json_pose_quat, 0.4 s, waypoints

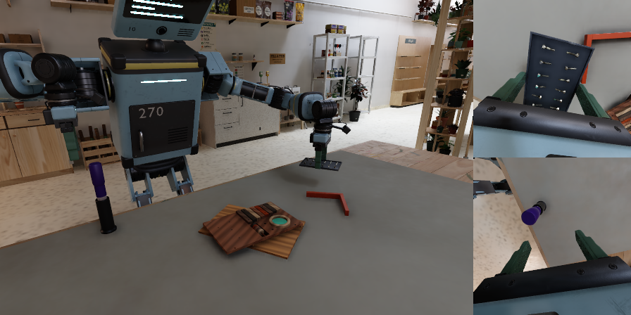R 338 -330 282, 0 0 -100, 100 -7 0, 85. L 485 488 114, 0 1 -100, 47 -88 -1, 96. Base. Camera 1143 -336 472, -80 51 -31, 55 83 -3
{"right": {"position": [0.338, -0.330, 0.282], "rotation": [0.001, -0.732, -0.681, 0.001], "gripper": 0.085}, "left": {"position": [0.485, 0.488, 0.114], "rotation": [0.004, -0.970, -0.243, 0.000], "gripper": 0.096}, "base": [0.000, 0.000, 0.000]}

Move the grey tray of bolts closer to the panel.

{"right": {"position": [0.338, -0.331, 0.282]}, "left": {"position": [0.439, 0.429, 0.094], "rotation": [0.000, -1.000, 0.002, 0.000], "gripper": 0.080}}
